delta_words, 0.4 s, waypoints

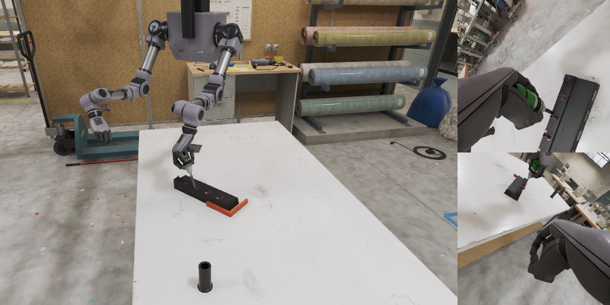R -596 687 1439, 0 100 0, 63 0 -78, 0, tips 16 41 108, 21 51 109, 5 44 70, -11 40 62, -27 38 56. L -166 667 1206, 34 93 -10, 87 -27 41, 28, tips 14 -25 124, 22 -68 125, 5 -68 125, -12 -43 56, -28 -40 51. Base. Camera 831, 1 45 89, 100 -2 0

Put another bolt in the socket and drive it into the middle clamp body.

R right 0 open 1t500501499i500499499m500500500r500500500l500500500 L left 10 away 4 tipnear 2 tipright 4 close 14t505465487i499520493m500519491r500501501l500501501
